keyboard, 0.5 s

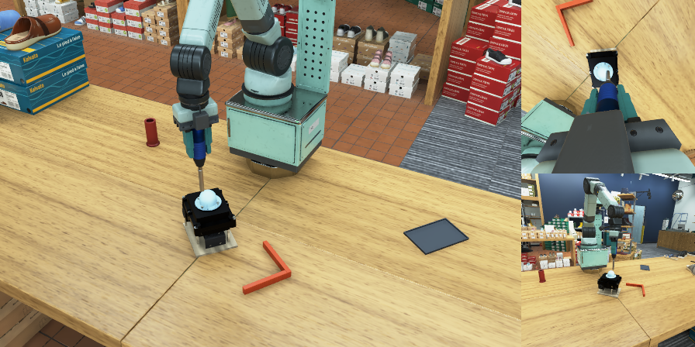R -152 672 1081, 0 100 0, -90 0 -44, 33. Camera 973, 0 57 82, 100 0 0

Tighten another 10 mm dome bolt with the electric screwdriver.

> f13 s3 x33
